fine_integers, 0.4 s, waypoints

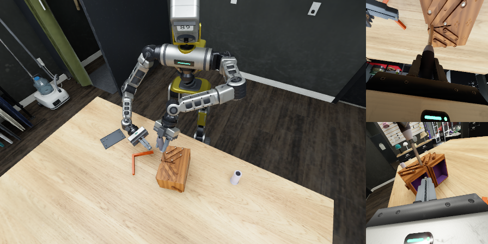R 531 -103 138, 50 86 -15, 85 -51 -13, 2. L 582 4 269, 51 -21 -84, 38 93 0, 29. Base. Camera 969 240 1000, -60 -18 -78, -25 97 -3
53106,-10327,13838,-17525,-8605,-13948,181,58202,432,26854,4920,25220,-1459,2913,0,0,0

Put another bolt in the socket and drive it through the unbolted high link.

53256,-8678,16826,-16680,-9583,-15218,0,58226,409,26179,4920,25255,-1500,1951,-1,-2,-2
